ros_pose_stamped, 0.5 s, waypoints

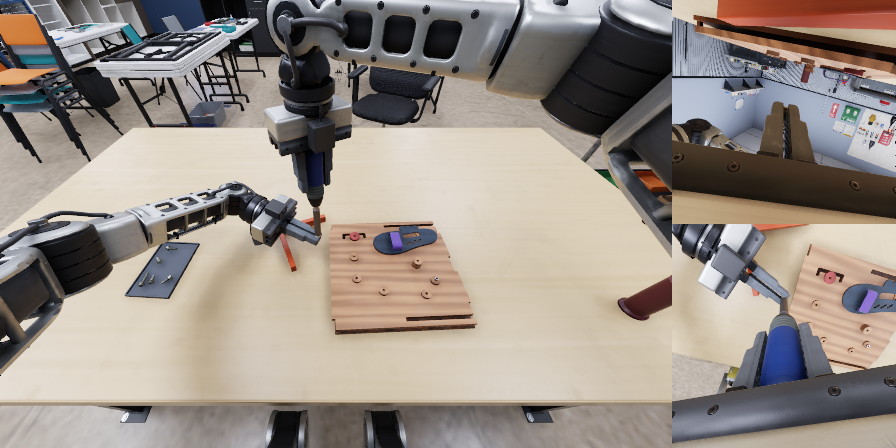R 450 37 996, 0 1 -100, 50 -86 -1, 31. L 453 46 843, -38 -90 -19, 92 -39 0, 4. Base. Head 0 47. Camera 120 0 1241, 68 0 -73, 0 -100 0
right_pose: {position: {x: 0.4497, y: 0.0366, z: 0.9959}, orientation: {x: -0.966, y: -0.260, z: 0.001, w: 0.004}}
right_gripper: {position: 0.0315}
left_pose: {position: {x: 0.4530, y: 0.0463, z: 0.8428}, orientation: {x: 0.643, y: 0.427, z: -0.531, w: 0.350}}
left_gripper: {position: 0.0038}
base: {forward: 0.0000, left: 0.0000, turn_left: 0.000}
head: {pan: 0.000, tilt: 0.819}

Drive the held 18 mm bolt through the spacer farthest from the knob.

right_pose: {position: {x: 0.4492, y: 0.0366, z: 0.9915}, orientation: {x: -0.966, y: -0.258, z: -0.001, w: 0.000}}
right_gripper: {position: 0.0215}
left_pose: {position: {x: 0.4527, y: 0.0460, z: 0.8455}, orientation: {x: 0.642, y: 0.425, z: -0.533, w: 0.352}}
left_gripper: {position: 0.0010}
base: {forward: -0.0002, left: 0.0000, turn_left: 0.000}
head: {pan: 0.004, tilt: 0.819}
